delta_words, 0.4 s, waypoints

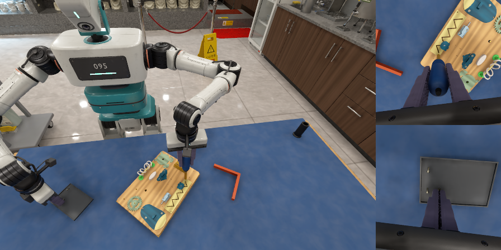R -522 753 243, 1 100 0, 84 0 -54, 2. L 7 583 340, 0 100 0, -99 1 -16, 32. Base. Camera 768, 2 73 68, 100 -2 0

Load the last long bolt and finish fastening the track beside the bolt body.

R right 4 up 17 away 2 cw 1 tipright 2 close 2 L down 4 tipaway 0 close 9 B500500500
